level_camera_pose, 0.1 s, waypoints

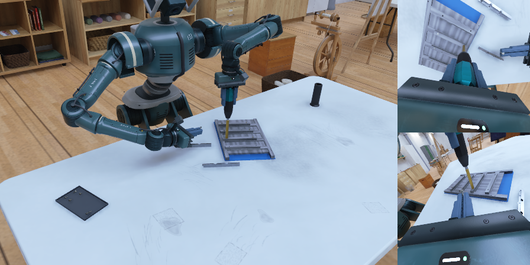R 17 720 1246, 75 17 64, 63 11 -77, 2. L 134 625 1318, 1 100 -1, -95 1 -30, 33. Base. Camera 1575, 1 50 86, 100 -3 0
R504680562575517564563511423002 L533656579501600499405501470033 B500500500

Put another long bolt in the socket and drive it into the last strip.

R507680564575513565565500424000 L534657580500600500405500470000
